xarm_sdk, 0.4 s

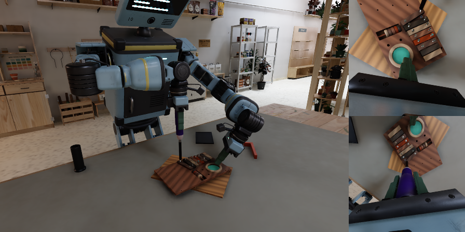R 426 -38 197, 1 0 -100, 92 -38 1, 34. L 533 73 44, -34 -41 -85, -77 64 0, 0. Base. Camera 1022 -445 472, -80 51 -31, 55 83 -3
right.set_servo_cartesian([426.5, -37.7, 197.2, 179.5, -0.3, 67.6])
right.set_gripper_position(263)
left.set_servo_cartesian([533.4, 72.6, 44.3, -179.9, -32.3, -130.1])
left.set_gripper_position(0)
base.move(0.0, 0.0, 0.0)

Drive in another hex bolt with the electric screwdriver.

right.set_servo_cartesian([424.3, -38.8, 194.4, 179.4, -0.4, 67.6])
right.set_gripper_position(156)
left.set_servo_cartesian([531.7, 73.7, 35.3, -180.4, -32.0, -129.8])
left.set_gripper_position(2)
base.move(-0.1, -0.1, 0.0)
